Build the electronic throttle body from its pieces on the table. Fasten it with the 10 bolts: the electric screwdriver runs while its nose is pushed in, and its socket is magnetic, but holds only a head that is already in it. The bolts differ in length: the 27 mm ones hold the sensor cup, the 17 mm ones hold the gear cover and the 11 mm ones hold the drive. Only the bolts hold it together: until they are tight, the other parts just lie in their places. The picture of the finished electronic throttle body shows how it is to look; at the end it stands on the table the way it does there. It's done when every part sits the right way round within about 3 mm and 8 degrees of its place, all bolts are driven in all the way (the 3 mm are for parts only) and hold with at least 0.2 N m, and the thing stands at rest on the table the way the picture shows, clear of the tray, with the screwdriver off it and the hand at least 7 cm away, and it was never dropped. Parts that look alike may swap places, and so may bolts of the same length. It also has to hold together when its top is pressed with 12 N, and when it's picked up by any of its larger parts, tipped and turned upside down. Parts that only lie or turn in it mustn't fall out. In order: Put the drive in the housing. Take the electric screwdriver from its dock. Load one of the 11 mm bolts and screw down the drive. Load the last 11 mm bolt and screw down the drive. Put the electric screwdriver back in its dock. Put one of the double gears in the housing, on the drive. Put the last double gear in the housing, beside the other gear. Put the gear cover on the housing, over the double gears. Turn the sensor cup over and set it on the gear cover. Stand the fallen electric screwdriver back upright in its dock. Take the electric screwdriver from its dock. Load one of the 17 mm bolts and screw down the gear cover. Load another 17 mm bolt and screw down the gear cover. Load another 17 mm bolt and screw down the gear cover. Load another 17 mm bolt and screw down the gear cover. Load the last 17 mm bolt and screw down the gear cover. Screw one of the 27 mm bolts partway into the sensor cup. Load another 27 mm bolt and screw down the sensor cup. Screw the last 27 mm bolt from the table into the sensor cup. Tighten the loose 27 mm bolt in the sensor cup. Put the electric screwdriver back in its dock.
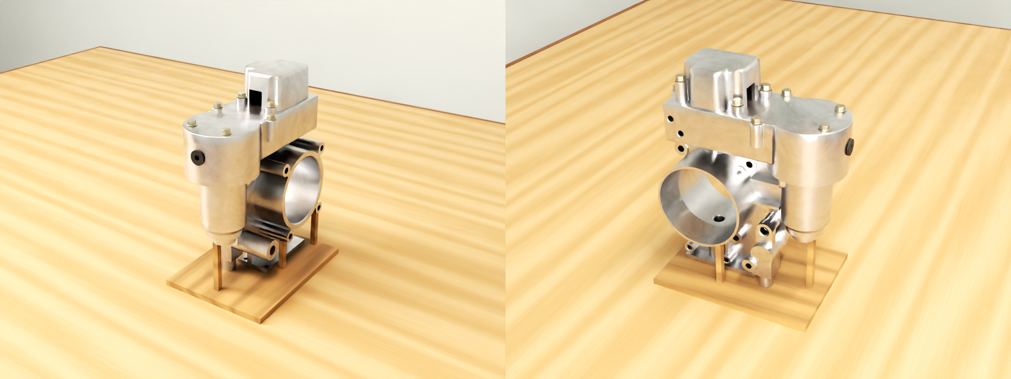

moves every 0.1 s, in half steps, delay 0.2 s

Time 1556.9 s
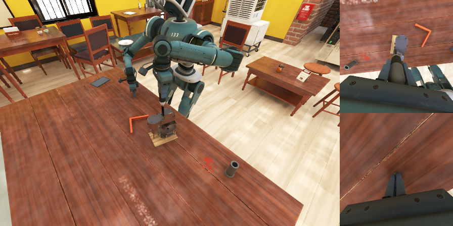C544 R429692494500600500476500597003e411636567 L491607389498600500462499593030e563572403

hold
hold
hold
hold
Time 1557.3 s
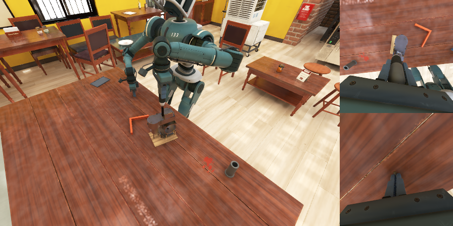C544 R429692494500600500476500597003e411636567 L491608389498600501462499593030e563572403

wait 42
L501502502
L501506502
L500510500
L500512500
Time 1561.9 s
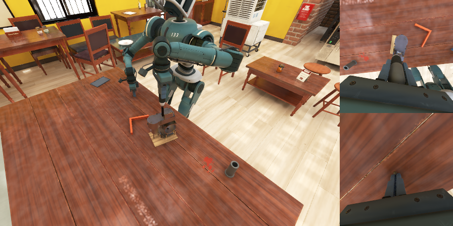C544 R429692494500600500476500597003e411636567 L491608389498600501462499593030e563572403

L500514500
L500512500
L500512500
L500514500
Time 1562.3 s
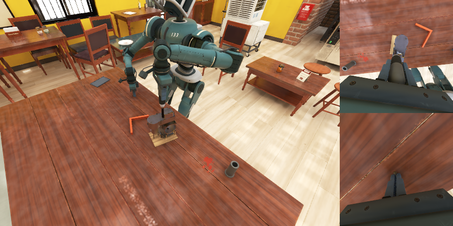C544 R429692494500600500476500597003e411636567 L491611389498600500462499593030e564573402

L500512500
hold
L500512500
hold
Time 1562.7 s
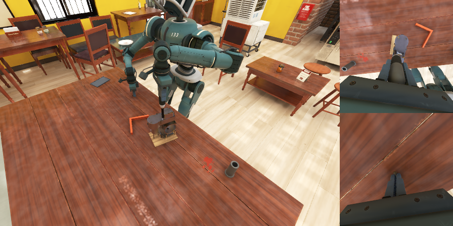C544 R429692494500600500476500597003e411636567 L491612389498600500462499593030e564573402

L499512498
hold
hold
L500512500
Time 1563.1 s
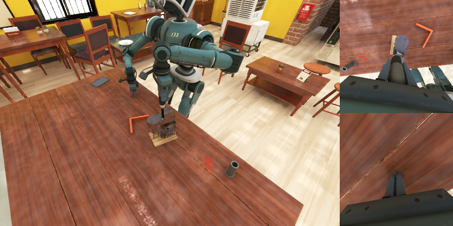C544 R429692494500600500476500597003e411636567 L491612389498600500462499593030e564574402

hold
L500514500
hold
hold
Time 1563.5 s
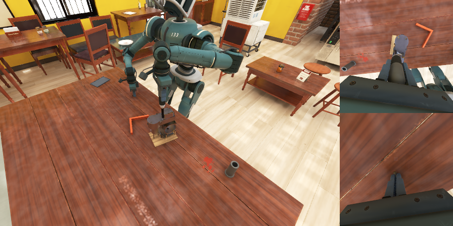C544 R429692494500600500476500597003e411636567 L491612389498600500462499593030e564574402

L501512498
hold
L499512498
L500514500
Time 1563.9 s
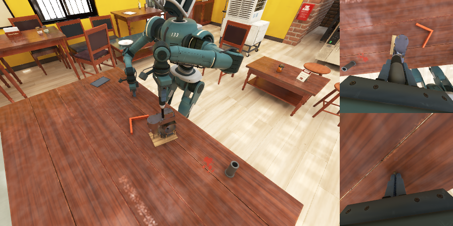C544 R429692494500600500476500597003e411636567 L491612389498600500462499593030e564574402

hold
hold
hold
hold
